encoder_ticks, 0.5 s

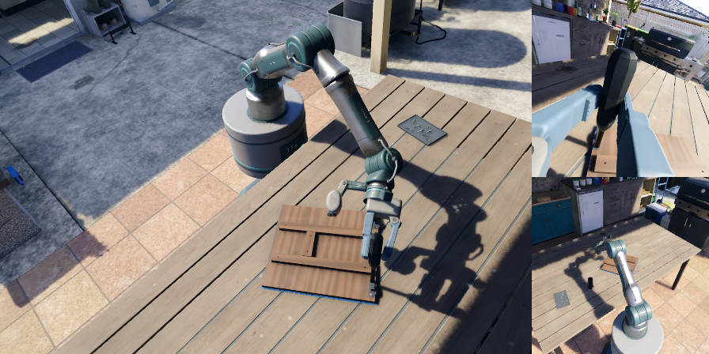R joints 13 50 81 -104 49 -50, 770 -352 921, 44 -85 -30, -89 -46 1, 29. Torso joints 58. Base. Camera 1053 -800 1770, -57 40 -72, 69 71 -15
2191,2615,2975,861,2605,1482,29,58,0,0,2048

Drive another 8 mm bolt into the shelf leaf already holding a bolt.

2191,2621,2975,858,2604,1490,0,57,0,0,2048
